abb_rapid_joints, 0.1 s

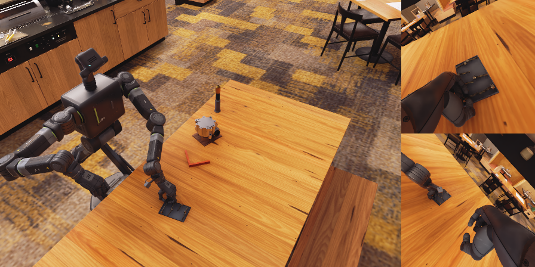R joints 88 85 -65 108 93 -72 4, 436 -401 303, 0 0 -100, 94 34 0, 8, tips 18 31 106, 18 64 108, 7 44 74, -10 40 66, -21 39 60. L joints 68 -11 -84 48 34 -65 88, 576 -140 7, -5 -23 -97, -96 -26 11, 5, tips 18 -33 107, 18 -61 108, 6 -44 74, -10 -40 66, -21 -39 59. Torso joints 278. Base. Camera 1263 -829 1383, -41 62 -67, 84 54 -2
T_ROB_R: MoveAbsJ [87.8,84.7,-65.1,108.4,92.8,-72.1,4.3], vmax, fine, tool0;
T_ROB_R: g_MoveTo 8.2;
T_ROB_R: Set_thumb [18.0,30.7,106.4];
T_ROB_R: Set_index [17.9,64.1,108.2];
T_ROB_R: Set_middle [6.6,43.8,74.2];
T_ROB_R: Set_ring [-9.8,40.2,66.1];
T_ROB_R: Set_little [-21.2,39.0,59.6];
T_ROB_L: MoveAbsJ [67.5,-11.1,-84.2,47.5,34.2,-65.0,88.4], vmax, fine, tool0;
T_ROB_L: g_MoveTo 5.0;
T_ROB_L: Set_thumb [17.9,-32.5,106.6];
T_ROB_L: Set_index [18.0,-61.3,107.8];
T_ROB_L: Set_middle [6.0,-43.8,74.3];
T_ROB_L: Set_ring [-9.5,-40.4,65.8];
T_ROB_L: Set_little [-21.1,-38.8,59.5];
Set_torso [277.6];
Set_base [0.0,0.0,0.0];

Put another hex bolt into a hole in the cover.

T_ROB_R: g_MoveTo 8.5;
T_ROB_R: Set_thumb [18.0,30.8,106.4];
T_ROB_R: Set_index [17.9,64.0,108.2];
T_ROB_R: Set_middle [6.6,44.0,73.7];
T_ROB_R: Set_ring [-9.8,40.2,65.8];
T_ROB_R: Set_little [-20.8,38.8,59.5];
T_ROB_L: MoveAbsJ [67.0,-11.6,-84.4,46.3,33.9,-64.0,88.3], vmax, fine, tool0;
T_ROB_L: g_MoveTo 5.2;
T_ROB_L: Set_thumb [17.9,-32.4,106.7];
T_ROB_L: Set_index [18.3,-60.6,108.1];
T_ROB_L: Set_middle [5.7,-43.9,73.9];
T_ROB_L: Set_ring [-9.5,-40.4,65.9];
T_ROB_L: Set_little [-21.0,-38.8,59.6];
Set_base [0.0,-0.1,0.0];
